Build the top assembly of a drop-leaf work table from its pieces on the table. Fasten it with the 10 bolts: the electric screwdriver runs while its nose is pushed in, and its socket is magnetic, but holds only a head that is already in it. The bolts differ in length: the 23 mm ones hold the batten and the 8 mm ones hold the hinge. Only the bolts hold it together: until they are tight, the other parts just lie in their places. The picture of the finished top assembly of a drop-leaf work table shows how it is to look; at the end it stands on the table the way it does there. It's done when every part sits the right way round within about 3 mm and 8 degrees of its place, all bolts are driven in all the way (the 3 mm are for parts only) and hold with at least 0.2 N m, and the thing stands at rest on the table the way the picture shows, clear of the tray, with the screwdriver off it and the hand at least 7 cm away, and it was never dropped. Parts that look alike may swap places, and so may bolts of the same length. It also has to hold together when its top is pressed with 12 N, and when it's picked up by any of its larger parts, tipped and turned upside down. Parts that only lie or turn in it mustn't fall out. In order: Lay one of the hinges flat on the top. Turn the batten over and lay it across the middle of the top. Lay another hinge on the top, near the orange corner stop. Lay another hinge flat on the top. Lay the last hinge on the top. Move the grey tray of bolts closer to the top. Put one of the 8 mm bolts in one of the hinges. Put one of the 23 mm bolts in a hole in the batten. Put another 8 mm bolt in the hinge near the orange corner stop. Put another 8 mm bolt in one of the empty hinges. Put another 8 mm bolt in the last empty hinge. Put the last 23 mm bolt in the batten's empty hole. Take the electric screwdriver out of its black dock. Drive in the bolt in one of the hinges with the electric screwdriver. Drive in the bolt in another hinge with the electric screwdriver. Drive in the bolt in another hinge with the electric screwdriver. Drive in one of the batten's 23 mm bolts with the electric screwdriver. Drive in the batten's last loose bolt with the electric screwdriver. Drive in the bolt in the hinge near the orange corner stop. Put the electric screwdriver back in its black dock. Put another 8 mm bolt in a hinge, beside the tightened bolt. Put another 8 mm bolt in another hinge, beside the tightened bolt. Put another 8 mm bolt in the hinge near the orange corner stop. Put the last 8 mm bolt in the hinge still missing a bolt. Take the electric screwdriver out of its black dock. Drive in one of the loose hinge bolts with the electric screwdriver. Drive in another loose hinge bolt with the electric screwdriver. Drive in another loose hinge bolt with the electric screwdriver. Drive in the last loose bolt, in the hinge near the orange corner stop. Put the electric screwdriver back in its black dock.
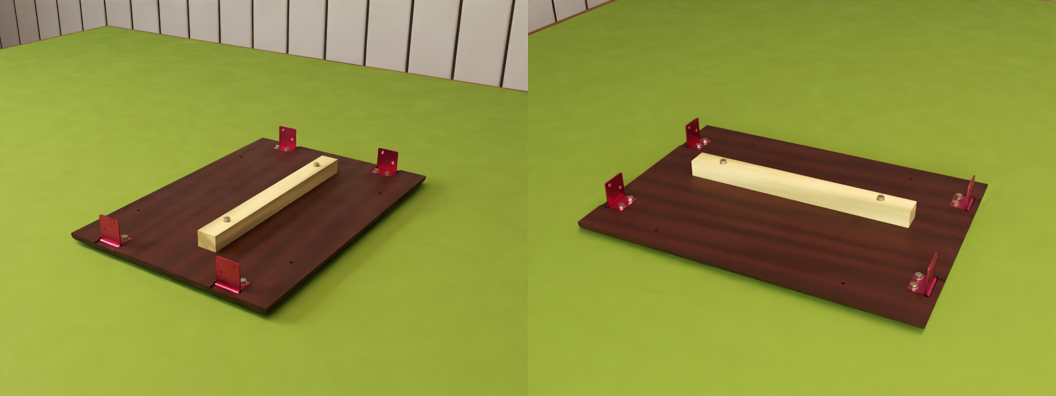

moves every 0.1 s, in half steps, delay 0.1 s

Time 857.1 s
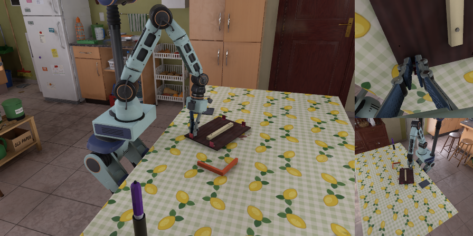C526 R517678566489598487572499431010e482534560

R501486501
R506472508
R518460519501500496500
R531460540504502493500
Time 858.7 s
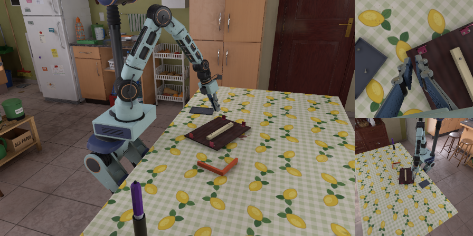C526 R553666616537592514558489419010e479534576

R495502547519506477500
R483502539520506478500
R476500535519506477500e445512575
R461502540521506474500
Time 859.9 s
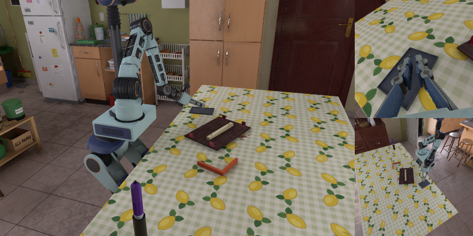C526 R532672642578550538545499411010e451553625

hold
hold
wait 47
R500502500
R500508500
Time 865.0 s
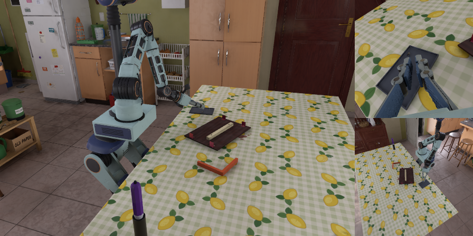C526 R532674642578550539545499411010e452555626

R500514500
R500514500
R499512501
R499514499
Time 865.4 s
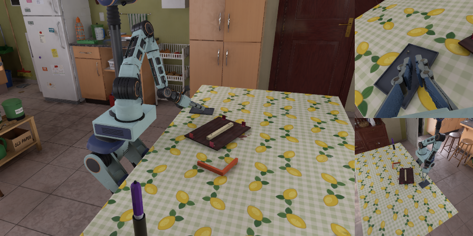C526 R532676642578550539545499411010e453558628

R499516499
R500514500
R500512500
hold
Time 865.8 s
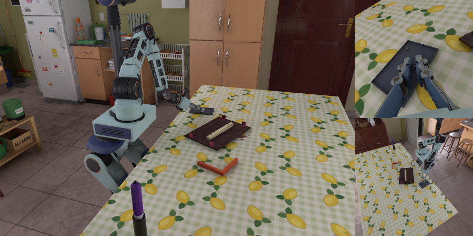C526 R532679642578550539545499411010e454561630

hold
hold
hold
Re542486481
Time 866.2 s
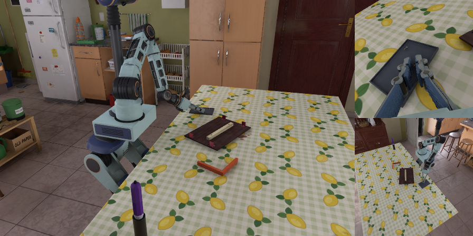C526 R532680642578550539545499411010e454562631

hold
R503500500500500500490
hold
hold
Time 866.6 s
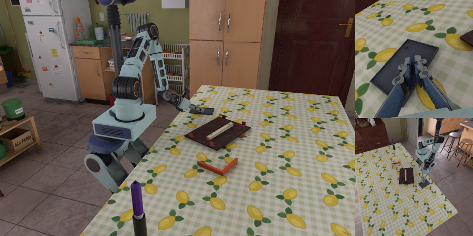C526 R532680642578550539545499411006e459560628

hold
hold
hold
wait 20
Re508496494
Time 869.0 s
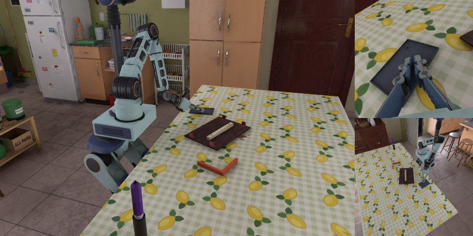C526 R532680642578550539545499411006e459560628

Re535490480
Re557486468
Re565486462
R500500500e568490459
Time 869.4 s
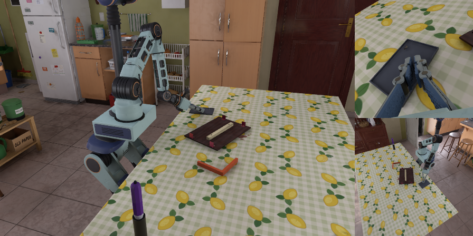C526 R532680642578550538545499411006e465558625

Re566494457
Re565498456
Re563500455
Re564504453
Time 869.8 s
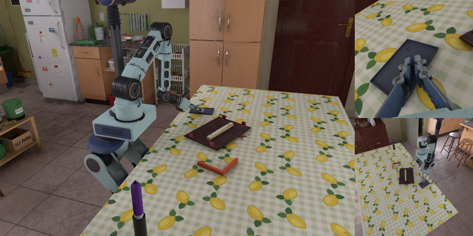C526 R532680642578550538545499411006e479557615

Re563510452
Re563514449
Re560518449
Re560522446
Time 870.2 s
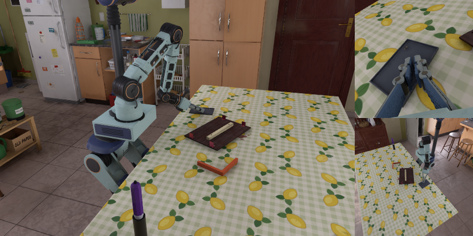C526 R532680642578550538545499411006e492559605

Re558526445
Re560532444
Re557536441
Re555542440
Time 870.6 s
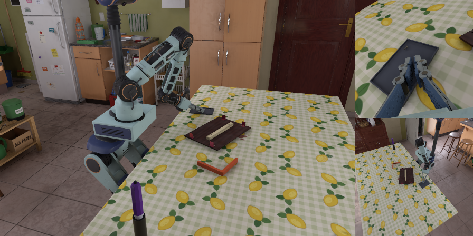C526 R532680642578550538545499411006e505564593

Re555548437
Re551554435
Re547560434
Re544566434
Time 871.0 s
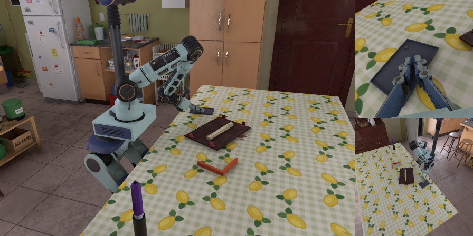C526 R532680642577550538545499411006e516574579

Re540572433
Re534578433
Re527582438
R500494500e515556454
